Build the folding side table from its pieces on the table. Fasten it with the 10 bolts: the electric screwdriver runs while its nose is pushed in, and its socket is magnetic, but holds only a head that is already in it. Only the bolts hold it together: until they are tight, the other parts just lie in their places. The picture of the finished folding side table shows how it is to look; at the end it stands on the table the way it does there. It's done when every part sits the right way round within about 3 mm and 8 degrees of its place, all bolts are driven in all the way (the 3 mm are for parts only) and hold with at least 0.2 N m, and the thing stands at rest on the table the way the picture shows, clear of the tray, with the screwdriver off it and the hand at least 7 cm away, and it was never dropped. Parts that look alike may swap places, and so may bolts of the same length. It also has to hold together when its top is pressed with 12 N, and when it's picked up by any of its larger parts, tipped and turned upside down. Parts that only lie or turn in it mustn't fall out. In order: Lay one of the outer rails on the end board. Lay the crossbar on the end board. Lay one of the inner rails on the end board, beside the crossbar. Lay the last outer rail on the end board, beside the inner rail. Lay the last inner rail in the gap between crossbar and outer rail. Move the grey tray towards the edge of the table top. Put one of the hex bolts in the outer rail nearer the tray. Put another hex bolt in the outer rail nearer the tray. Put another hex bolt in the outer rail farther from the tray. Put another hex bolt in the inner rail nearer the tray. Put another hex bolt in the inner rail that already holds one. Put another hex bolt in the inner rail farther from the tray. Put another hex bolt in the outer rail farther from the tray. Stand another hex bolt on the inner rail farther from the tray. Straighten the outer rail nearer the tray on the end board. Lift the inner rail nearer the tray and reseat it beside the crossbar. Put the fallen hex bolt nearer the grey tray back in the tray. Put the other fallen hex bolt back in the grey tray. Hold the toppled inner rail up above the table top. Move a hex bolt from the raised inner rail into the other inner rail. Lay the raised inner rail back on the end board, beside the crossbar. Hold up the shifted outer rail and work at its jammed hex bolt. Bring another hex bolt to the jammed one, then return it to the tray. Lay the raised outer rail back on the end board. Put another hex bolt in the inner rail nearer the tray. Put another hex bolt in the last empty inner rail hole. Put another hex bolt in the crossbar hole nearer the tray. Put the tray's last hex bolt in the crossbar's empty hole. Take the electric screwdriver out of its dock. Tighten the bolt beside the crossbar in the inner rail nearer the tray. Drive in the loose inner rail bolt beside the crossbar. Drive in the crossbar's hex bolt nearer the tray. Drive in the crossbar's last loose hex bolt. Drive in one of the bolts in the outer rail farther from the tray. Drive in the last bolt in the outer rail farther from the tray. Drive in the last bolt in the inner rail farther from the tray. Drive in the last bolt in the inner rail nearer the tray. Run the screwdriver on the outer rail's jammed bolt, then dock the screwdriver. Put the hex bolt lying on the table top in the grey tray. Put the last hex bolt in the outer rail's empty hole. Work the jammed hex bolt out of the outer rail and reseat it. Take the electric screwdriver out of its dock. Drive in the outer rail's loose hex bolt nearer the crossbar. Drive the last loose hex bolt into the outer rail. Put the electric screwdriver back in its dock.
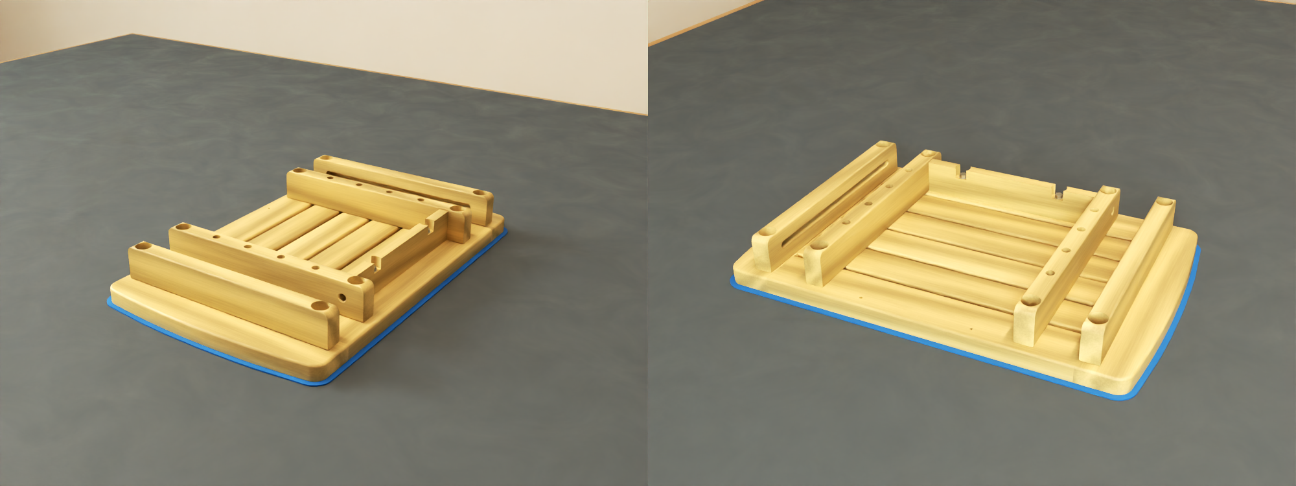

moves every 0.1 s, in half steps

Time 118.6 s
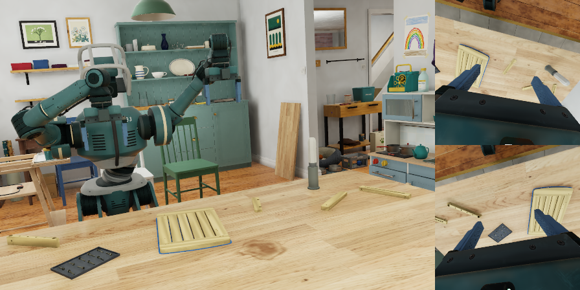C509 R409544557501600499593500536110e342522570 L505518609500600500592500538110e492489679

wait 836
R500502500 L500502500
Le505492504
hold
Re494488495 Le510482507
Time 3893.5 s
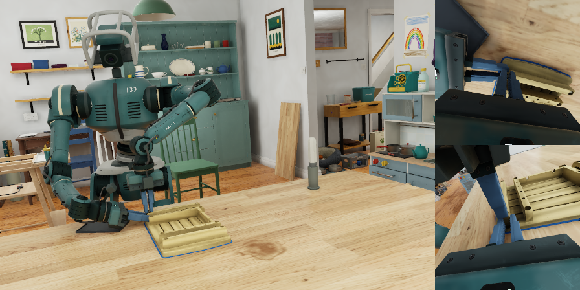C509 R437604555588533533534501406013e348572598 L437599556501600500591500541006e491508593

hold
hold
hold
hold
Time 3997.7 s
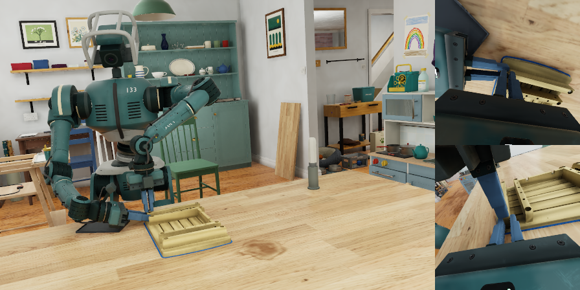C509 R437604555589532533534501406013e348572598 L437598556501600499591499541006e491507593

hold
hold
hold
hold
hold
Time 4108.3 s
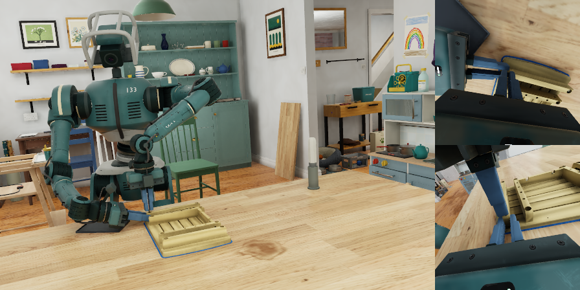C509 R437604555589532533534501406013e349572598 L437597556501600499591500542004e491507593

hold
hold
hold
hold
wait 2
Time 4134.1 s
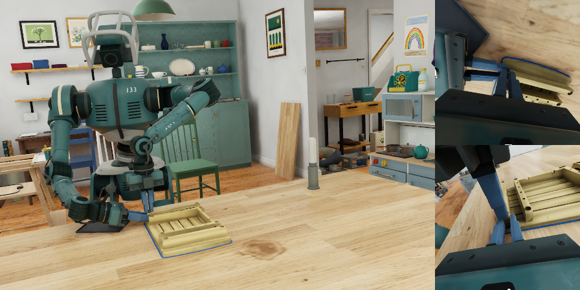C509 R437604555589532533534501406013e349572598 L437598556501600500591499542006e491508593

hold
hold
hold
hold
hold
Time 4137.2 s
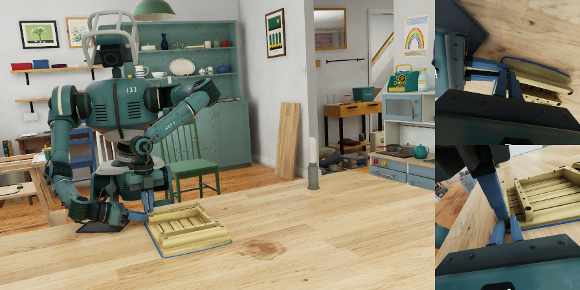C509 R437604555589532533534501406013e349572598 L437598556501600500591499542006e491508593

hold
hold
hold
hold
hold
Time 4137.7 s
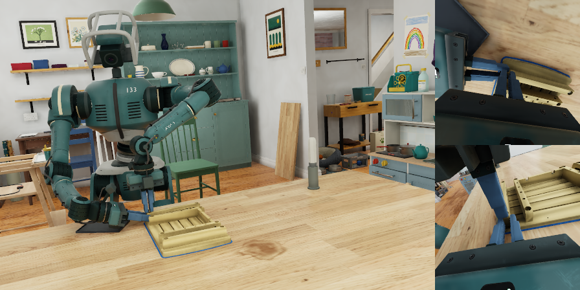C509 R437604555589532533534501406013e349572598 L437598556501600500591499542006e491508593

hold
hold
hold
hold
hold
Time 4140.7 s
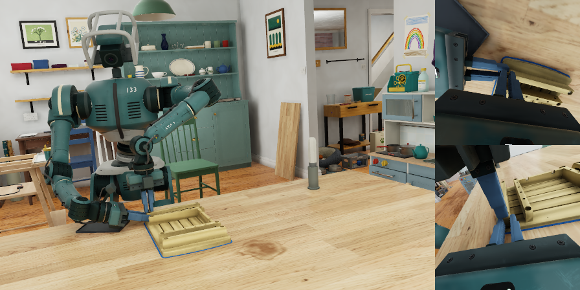C509 R437604555589532533534501406013e349572598 L437598556501600500591499542006e491508593

hold
hold
hold
hold
hold
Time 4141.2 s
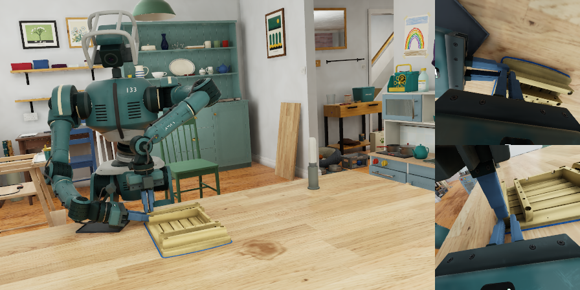C509 R437604555589532533534501406013e349572598 L437598556501600500591499542006e491508593

hold
hold
hold
hold
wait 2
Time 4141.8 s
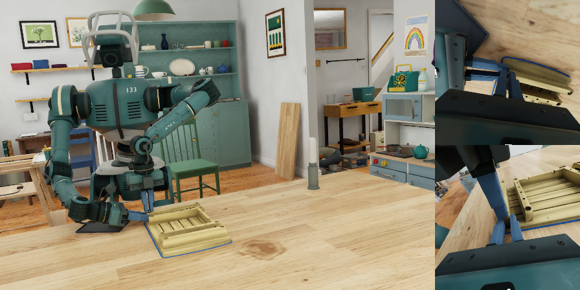C509 R437604555589532533534501406013e349572598 L437598556501600500591499542006e491508593

hold
hold
hold
hold
hold
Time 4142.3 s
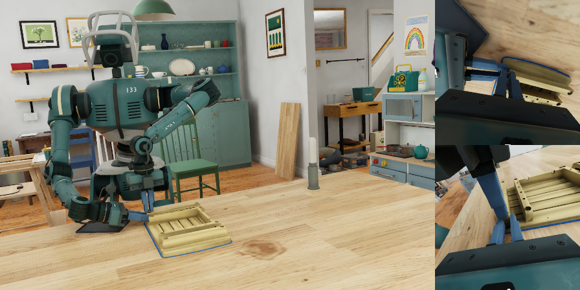C509 R437604555589532533534501406013e349572598 L437598556501600500591499542006e491508593

hold
hold
hold
hold
hold
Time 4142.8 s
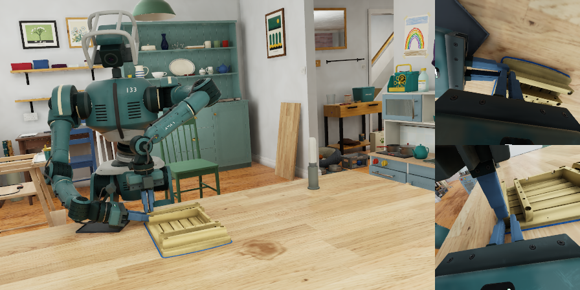C509 R437604555589532533534501406013e349572598 L437598556501600500591499542006e491508593

hold
hold
hold
hold
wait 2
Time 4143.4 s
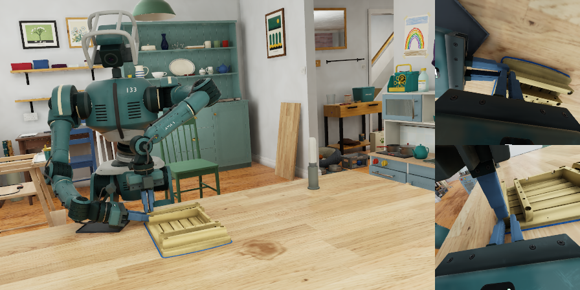C509 R437604555589532533534501406013e349572598 L437598556501600500591499542006e491508593

hold
hold
hold
hold
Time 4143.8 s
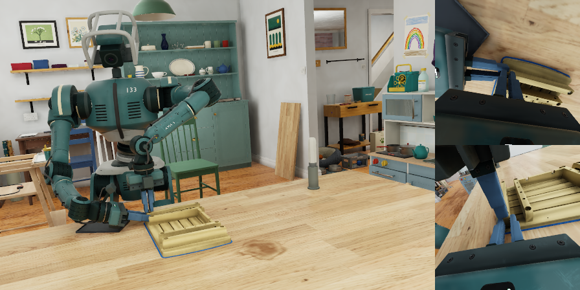C509 R437604555589532533534501406013e349572598 L437598556501600500591499542006e491508593

hold
hold
hold
hold
hold
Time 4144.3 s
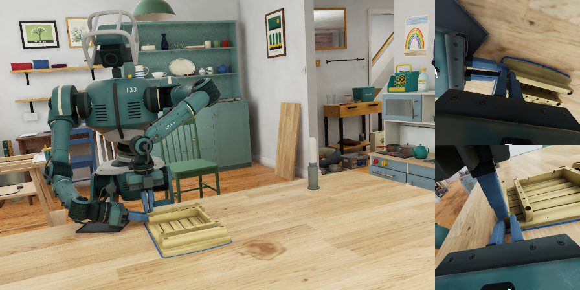C509 R437604555589532533534501406013e349572598 L437598556501600500591499542006e491508593

hold
hold
hold
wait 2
R496514502
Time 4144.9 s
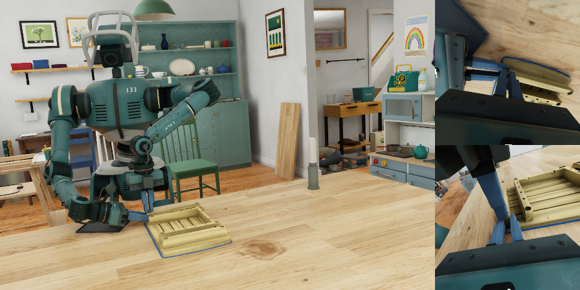C509 R437604555589532533534501406013e349572598 L437598556501600500591499542006e491508593

hold
hold
L500494500
hold
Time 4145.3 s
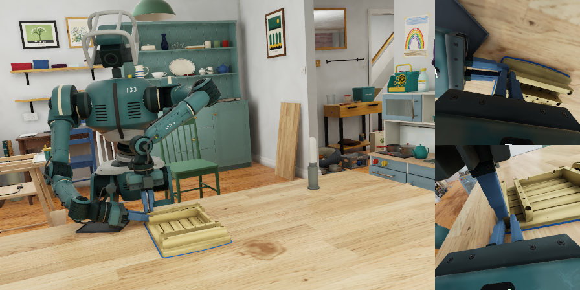C509 R437604555589532533534501406013e348572598 L437598556501600500591499542006e491508593

hold
hold
hold
hold
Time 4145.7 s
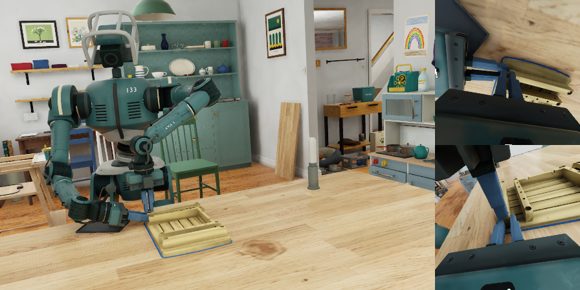C509 R437604555589532533534501406013e348572598 L437598556501600500591499542006e491508593

hold
hold
hold
hold
hold
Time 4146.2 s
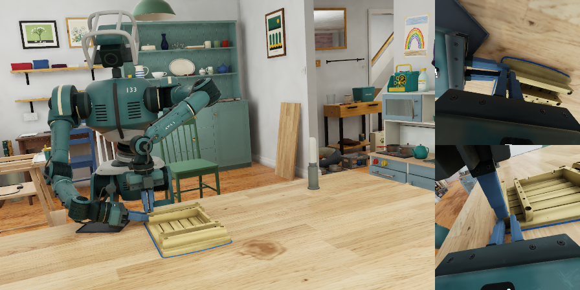C509 R437604555589532533534501406013e348572598 L437598556501600500591499542006e491508593

hold
hold
hold
hold
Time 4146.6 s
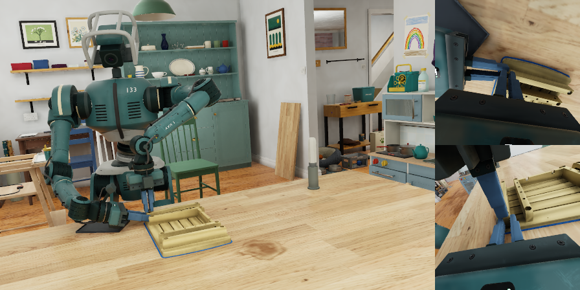C509 R437604555589532533534501406013e348572598 L437598556501600500591499542006e491508593

hold
hold
hold
hold
hold
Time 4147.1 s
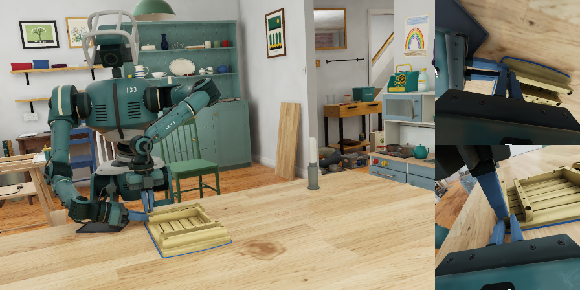C509 R437604555589532533534501406013e348572598 L437598556501600500591499542006e491508593

hold
hold
hold
hold
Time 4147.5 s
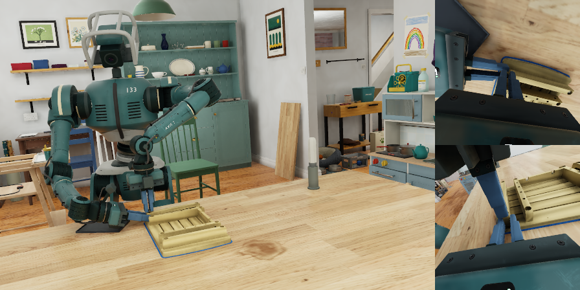C509 R437604555589532533534501406013e348572598 L437598556501600500591499542006e491508593

hold
hold
hold
hold
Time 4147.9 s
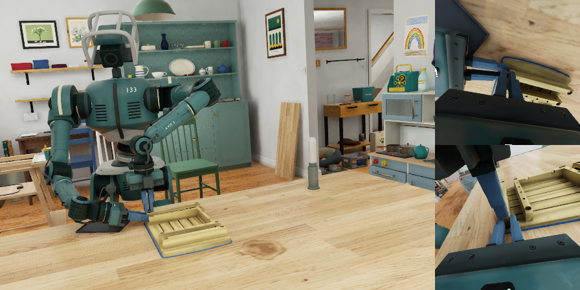C509 R437604555589532533534501406013e348572598 L437598556501600500591499542006e491508593

hold
hold
hold
hold
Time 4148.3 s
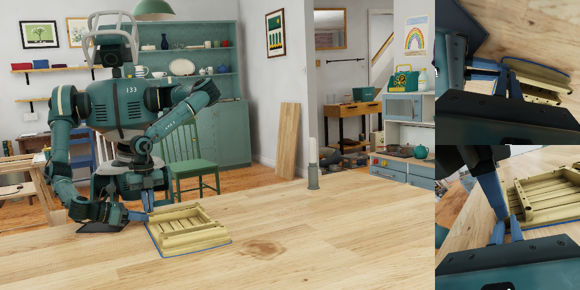C509 R437604555589532533534501406013e348572598 L437598556501600500591499542006e491507593

hold
hold
hold
hold
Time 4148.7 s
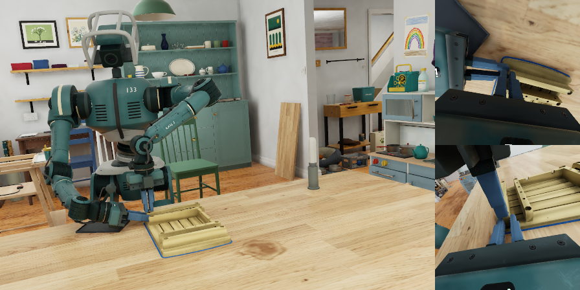C509 R437604555589532533534501406013e348572598 L437598556501600500591500542006e491508593

hold
hold
hold
hold
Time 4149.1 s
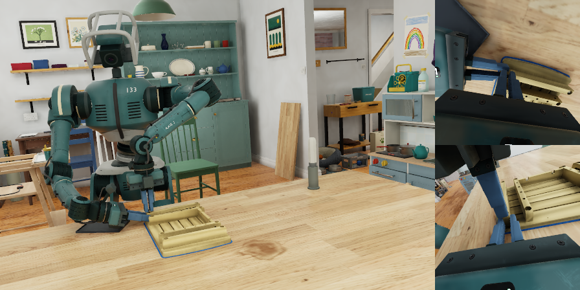C509 R437604555589532533534501406013e348572598 L437598556501600500591499542006e491507593

hold
hold
hold
hold
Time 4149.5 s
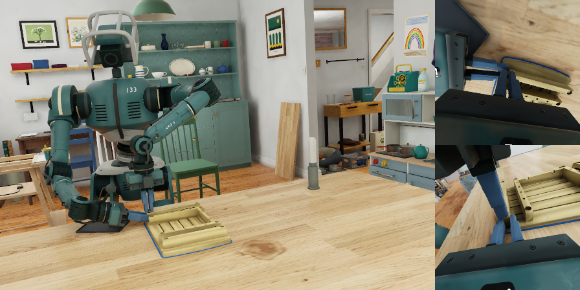C509 R437604555589532533534501406013e348572598 L437598556501600500591499542006e491507593

hold
hold
hold
hold
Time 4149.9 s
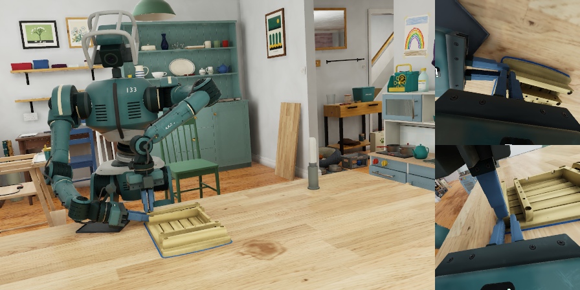C509 R437604555589532533534501406013e348572598 L437598556501600500591499542006e491507593

hold
hold
hold
hold
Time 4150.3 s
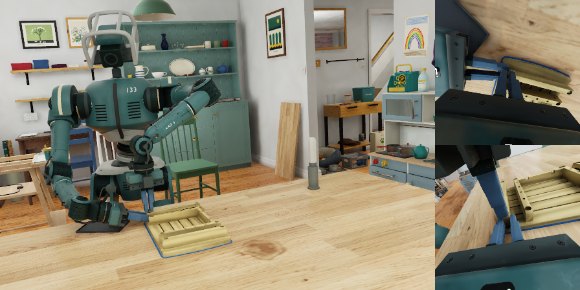C509 R437604555589532533534501406013e348572598 L437598556501600500591499542006e491507593

hold
hold
hold
hold
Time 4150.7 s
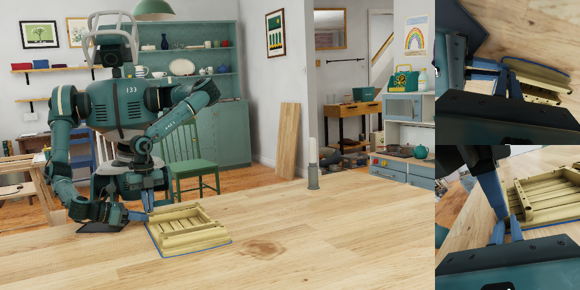C509 R437604555589532533534501406013e348572598 L437598556501600500591499542006e491507593

hold
hold
hold
R497516500
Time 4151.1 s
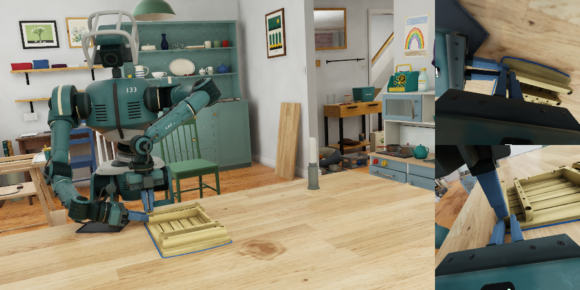C509 R437604555589532533534501406013e348572598 L437598556501600500591499542006e491507593

hold
L498494499
hold
hold
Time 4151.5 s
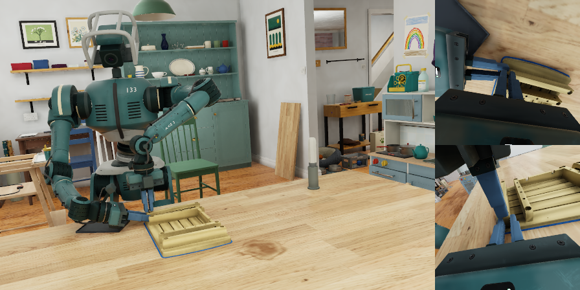C509 R437604555589532533534501406013e349572598 L437598556501600500591499542006e491507593

hold
hold
hold
hold
hold
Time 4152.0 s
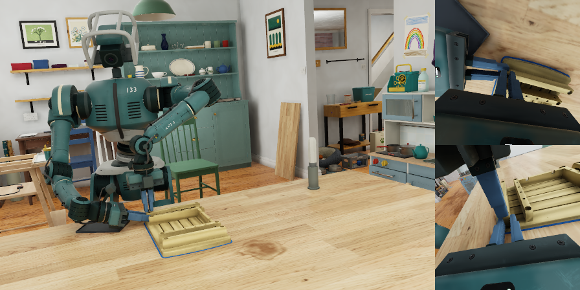C509 R437604555589532533534501406013e349572598 L437598556501600500591499542006e491507593

hold
hold
hold
hold
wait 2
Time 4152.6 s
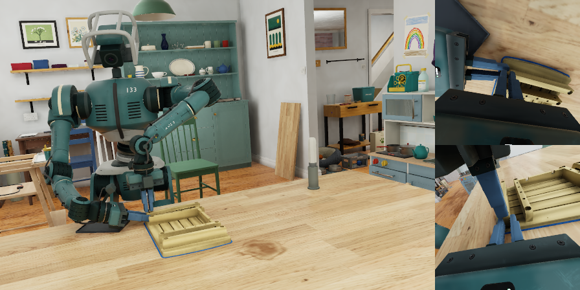C509 R437604555589532533534501406013e349572598 L437598556501600500591499542006e491507593

hold
hold
hold
hold
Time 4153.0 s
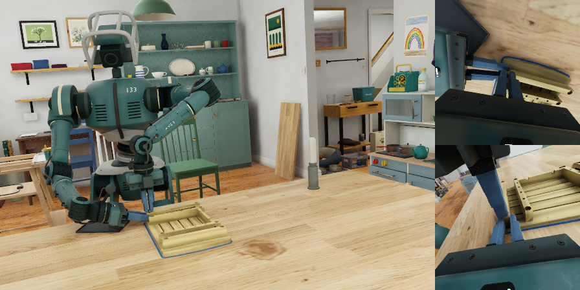C509 R437604555589532533534501406013e349572598 L437598556501600500591499542006e491507593

hold
hold
hold
hold
hold
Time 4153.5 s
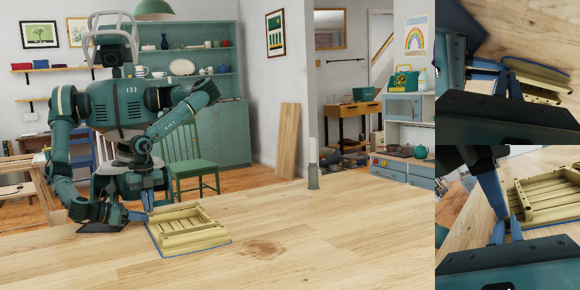C509 R437604555589532533535501406013e349572598 L437598556501600500591499542006e491507593

hold
hold
hold
hold
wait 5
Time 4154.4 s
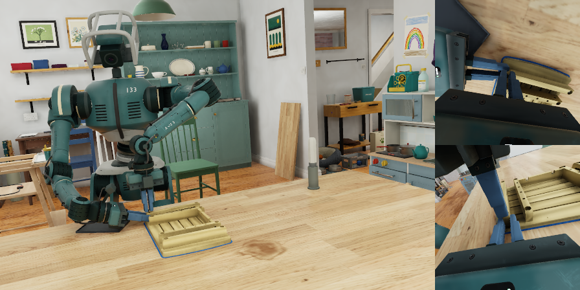C509 R437604555589532533535501406013e349572598 L437598556501600500591499542006e491507593

L500496500
hold
hold
hold
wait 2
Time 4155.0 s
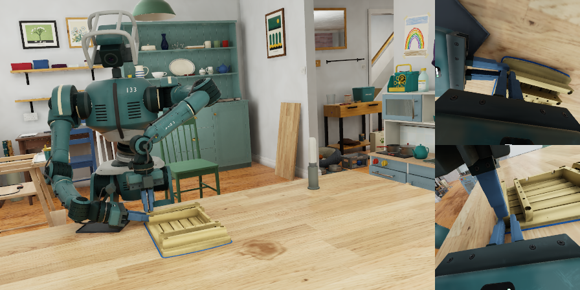C509 R437604555589532533534501406013e349572598 L437598556501600500591499542006e491507593

hold
hold
hold
hold
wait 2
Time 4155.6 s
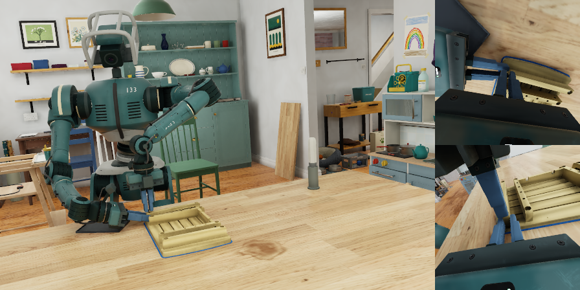C509 R437604555589532533534501406013e349572598 L437598556501600500591499542006e491507593

hold
hold
hold
hold
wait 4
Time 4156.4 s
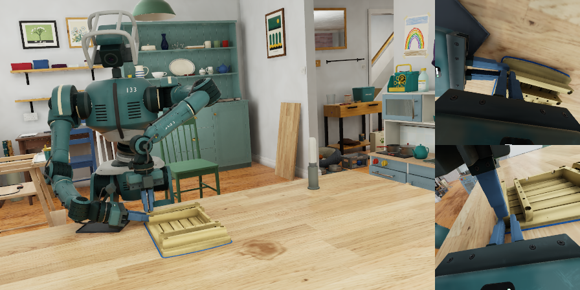C509 R437604555589532533534501406013e349572598 L437598556501600500591499542006e491507593

hold
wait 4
L500494500
hold
hold
